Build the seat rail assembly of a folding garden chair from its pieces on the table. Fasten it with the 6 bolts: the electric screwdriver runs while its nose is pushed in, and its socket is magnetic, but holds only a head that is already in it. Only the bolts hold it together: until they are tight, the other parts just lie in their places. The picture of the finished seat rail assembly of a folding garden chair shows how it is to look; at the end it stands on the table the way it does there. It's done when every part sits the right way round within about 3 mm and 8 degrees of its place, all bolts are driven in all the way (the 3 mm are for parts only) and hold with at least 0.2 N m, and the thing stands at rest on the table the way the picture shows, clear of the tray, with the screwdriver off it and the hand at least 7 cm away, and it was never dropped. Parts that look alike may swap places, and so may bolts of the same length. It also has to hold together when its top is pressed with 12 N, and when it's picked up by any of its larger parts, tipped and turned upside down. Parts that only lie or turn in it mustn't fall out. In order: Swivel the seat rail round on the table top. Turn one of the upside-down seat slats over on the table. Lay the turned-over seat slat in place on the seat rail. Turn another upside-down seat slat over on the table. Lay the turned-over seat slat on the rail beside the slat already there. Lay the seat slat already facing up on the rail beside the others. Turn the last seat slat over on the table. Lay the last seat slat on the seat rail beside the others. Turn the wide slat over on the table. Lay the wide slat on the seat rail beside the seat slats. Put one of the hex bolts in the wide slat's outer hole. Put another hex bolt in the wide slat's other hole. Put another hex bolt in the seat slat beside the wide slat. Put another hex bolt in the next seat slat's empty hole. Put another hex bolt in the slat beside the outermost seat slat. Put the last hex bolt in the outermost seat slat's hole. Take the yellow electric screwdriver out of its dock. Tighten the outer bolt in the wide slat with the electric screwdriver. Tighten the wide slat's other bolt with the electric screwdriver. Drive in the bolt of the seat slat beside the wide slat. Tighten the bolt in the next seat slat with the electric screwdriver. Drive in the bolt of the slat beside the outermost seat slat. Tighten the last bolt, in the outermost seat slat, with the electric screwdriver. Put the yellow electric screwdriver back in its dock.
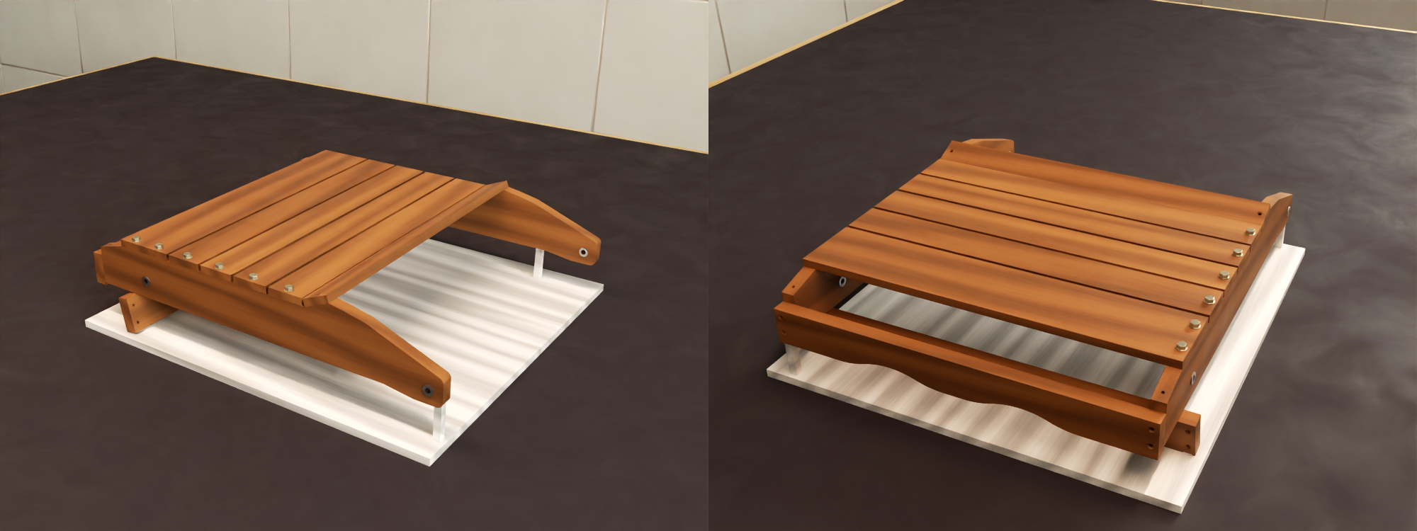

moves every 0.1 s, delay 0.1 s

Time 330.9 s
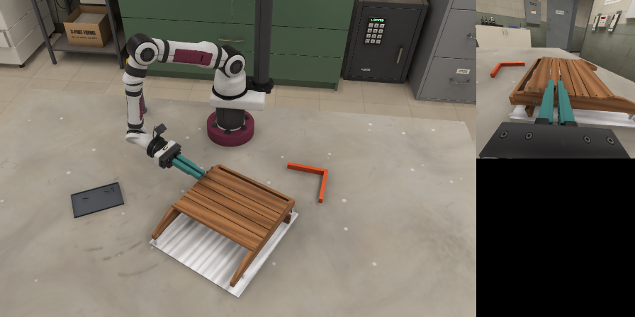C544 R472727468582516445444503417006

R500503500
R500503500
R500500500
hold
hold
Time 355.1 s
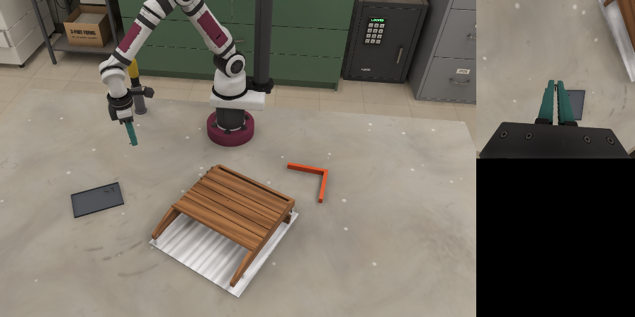C544 R422718495512599502524499403006

R557511484497514469500
R556509481497514468500
R552506477496514468500
R547502474496515468500
R541498472496516469500
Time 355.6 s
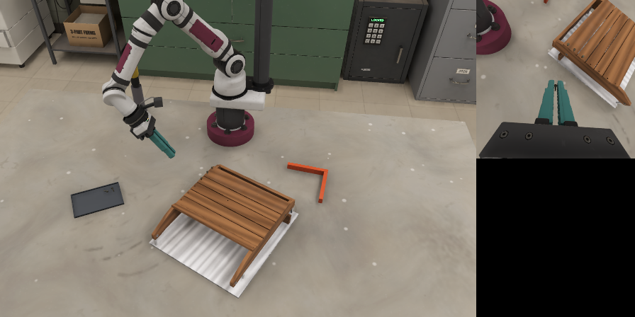C544 R451723486561578488495489401006

R535494470496517469500
R527491467495518470500
R519490465495519471500
R511493467495519473500
R504499470496518476500
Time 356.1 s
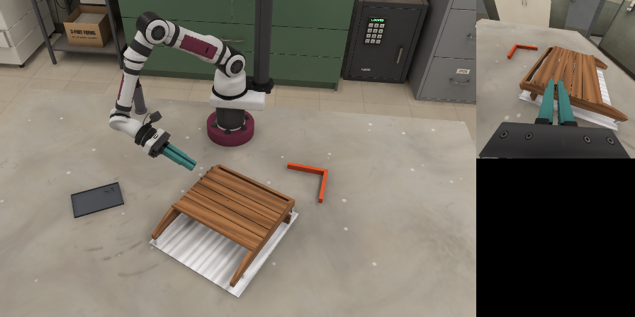C544 R467719469585535460459495409006

R500508478497514482500
R499517489498508491500
R499518498
R500511501
hold
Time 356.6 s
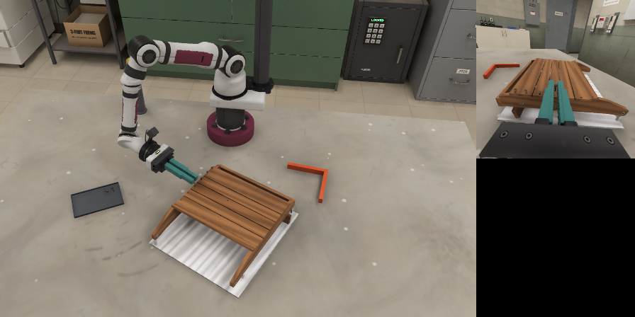C544 R467725462582515445444502417006

hold
hold
hold
R500501500
hold
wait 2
